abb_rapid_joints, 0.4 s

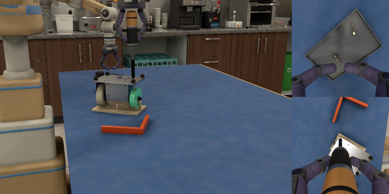R joints 129 45 -136 90 -71 26 -43, 419 -412 1039, 1 2 -100, -99 12 -1, 29, tips 0 -23 146, 0 23 146. L joints 76 19 -102 58 -69 -3 135, 458 252 802, 0 1 -100, -99 -10 0, 12, tips 0 14 130, 0 -14 131. Torso joints 547. Base. Camera 157 -1473 1139, 27 92 -27, 96 -28 0
T_ROB_R: MoveAbsJ [128.5,44.5,-135.7,90.1,-71.2,25.9,-43.3], vmax, fine, tool0;
T_ROB_R: g_MoveTo 29.3;
T_ROB_R: Set_thumb [0.0,-23.1,146.0];
T_ROB_R: Set_index [0.0,22.8,145.9];
T_ROB_L: MoveAbsJ [76.3,19.5,-102.0,57.8,-68.7,-3.1,135.1], vmax, fine, tool0;
T_ROB_L: g_MoveTo 11.9;
T_ROB_L: Set_thumb [0.0,14.4,130.1];
T_ROB_L: Set_index [0.0,-14.0,130.8];
Set_torso [547.4];
Set_base [0.0,0.0,0.0];

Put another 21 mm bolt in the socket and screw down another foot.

T_ROB_R: MoveAbsJ [128.4,44.2,-135.9,89.1,-71.4,26.3,-44.1], vmax, fine, tool0;
T_ROB_R: g_MoveTo 14.9;
T_ROB_R: Set_thumb [0.0,1.4,135.9];
T_ROB_R: Set_index [0.0,-10.9,129.1];
T_ROB_L: g_MoveTo 12.1;
T_ROB_L: Set_thumb [0.0,14.5,130.7];
